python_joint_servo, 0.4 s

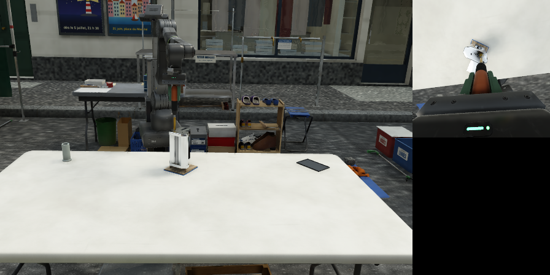R joints -8 20 76 0 84 24, 519 -4 1132, -1 0 -100, -29 -96 0, 29. Torso joints 445. Base. Camera 2295 -313 1518, -92 25 -31, 25 97 2
arm.servo_j([-0.134, 0.354, 1.330, -0.001, 1.459, 0.423])
arm.gripper.move(0.029)
torso.move(0.445)
base.move(0.000, 0.000, 0.000)

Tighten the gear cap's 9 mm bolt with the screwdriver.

arm.servo_j([-0.130, 0.361, 1.332, 0.003, 1.457, 0.419])
arm.gripper.move(0.000)
